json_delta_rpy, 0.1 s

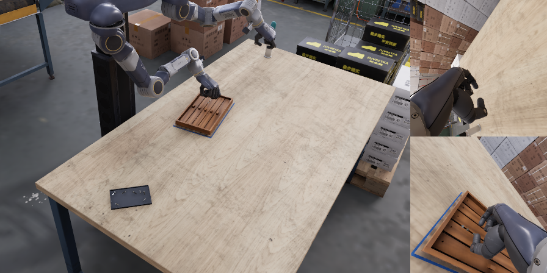R 274 252 39, 5 -9 -99, 98 18 4, 11, tips 17 29 106, 18 65 108, 7 44 74, -10 40 66, -21 39 60. L 416 497 278, -19 37 -91, -97 -24 11, 13, tips 18 -27 106, 17 -67 107, 7 -43 74, -10 -40 66, -21 -39 59. Base. Camera 1098 -1188 1115, -39 68 -62, 84 54 7

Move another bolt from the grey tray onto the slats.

{"right": {"position": {"x": 7.8, "y": -7.9, "z": 9.9}, "rotation": {"roll": 0.0, "pitch": 0.3, "yaw": -1.5}, "grip": 0.07, "index": {"index_x": 0.0, "index_y": -2.0, "index_z": 0.1}}}
